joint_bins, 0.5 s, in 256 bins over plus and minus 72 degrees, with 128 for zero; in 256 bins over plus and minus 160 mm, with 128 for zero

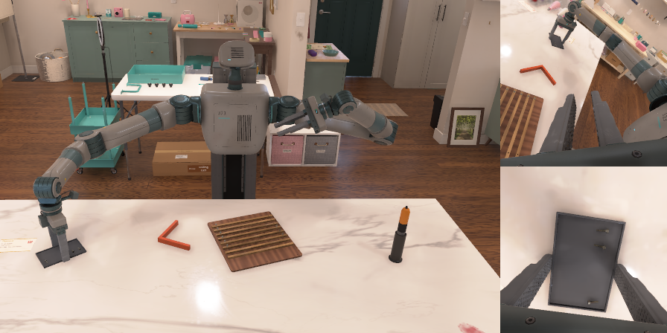R joints 75 56 -71 55 -101 90 -130, 665 -629 774, 0 0 -100, 80 60 0, 96. L joints 76 66 -42 124 -43 64 17, 435 158 1151, -1 -91 -42, -70 -29 65, 24. Torso joints 583. Base. Camera 1974 -41 1775, -89 5 -45, 5 100 3

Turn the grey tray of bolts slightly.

128 129 129 130 128 129 143 170 128 128 128 128 128 128 128 49 128 128 128 128
